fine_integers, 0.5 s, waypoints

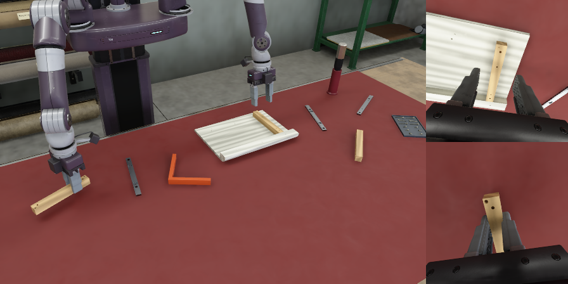R 497 -346 803, 1 0 -100, 94 35 1, 20. L 405 377 856, 16 0 -99, -1 100 0, 56. Base. Camera 1404 -386 1543, -71 40 -58, 48 88 1
49727,-34617,80268,17863,25778,88,2005,40501,37725,85618,-76,29824,14,5603,0,0,0

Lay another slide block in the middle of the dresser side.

49692,-34566,84917,17895,25820,65,0,40487,37749,85619,-76,29820,5,5603,-1,15,1
